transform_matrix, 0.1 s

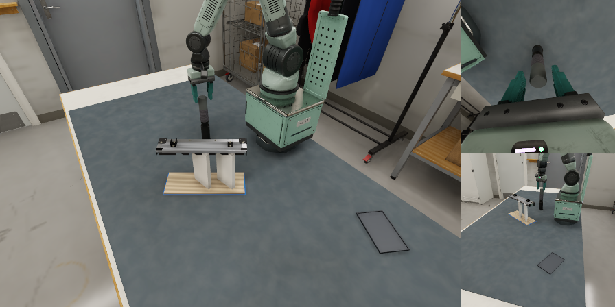R 283 -173 990, 0 0 -100, 99 -15 0, 54. Camera 703 676 1482, -42 -64 -65, -84 55 0
matrix: 0.149 0.989 0.005 0.283 0.989 -0.149 0.004 -0.173 0.004 0.004 -1.000 0.990; gripper: 0.054

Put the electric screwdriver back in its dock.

matrix: 0.149 0.989 0.004 0.283 0.989 -0.149 0.003 -0.173 0.003 0.003 -1.000 1.012
